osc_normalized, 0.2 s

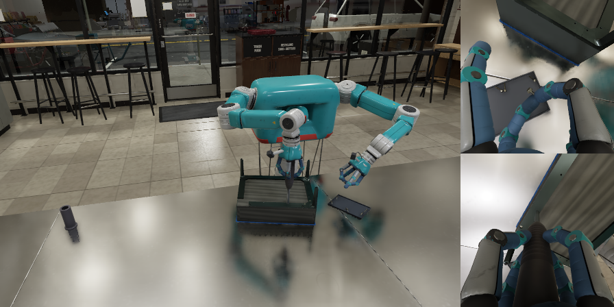R 562 -195 219, 0 2 -100, -88 47 1, 25, tips 0 -19 122, 19 0 122, 0 20 122, -19 0 122. L 490 73 104, 3 -67 -74, -48 -66 58, 0, tips 0 5 110, 75 0 122, 0 -6 110, -84 0 118. Base. Camera 1484 -544 793, -89 12 -45, 15 99 -3

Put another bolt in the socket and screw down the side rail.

[0.000, 0.000, 0.000, 0.000, 0.000, 0.000, 0.84, 0.000, -0.006, 0.000, 0.000, 0.000, 0.000, 0.000, 0.000, 0.000, 0.000, 0.000, 0.000, -0.009, -0.010, 0.022, -0.052, -0.161, -0.141, 1.00, 0.000, 0.000, 0.000, 0.000, 0.000, 0.000, 0.000, 0.000, 0.000, 0.000, 0.000, 0.000, 0.000, 0.000, 0.000]
